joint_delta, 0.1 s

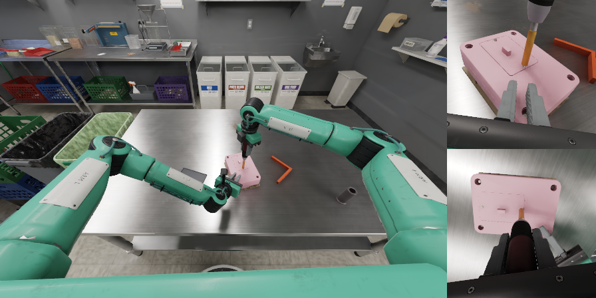R joints 76 30 -79 94 -102 94 124, 614 -120 205, 0 1 -100, -89 -46 0, 30. L joints 76 14 -125 106 -14 -63 -66, 557 -81 84, 77 -49 -41, -53 -85 0, 14. Torso joints 674. Base. Camera 137 -3 706, 70 -2 -72, -3 -100 0

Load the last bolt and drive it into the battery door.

R500496499493504503498480 B500500500
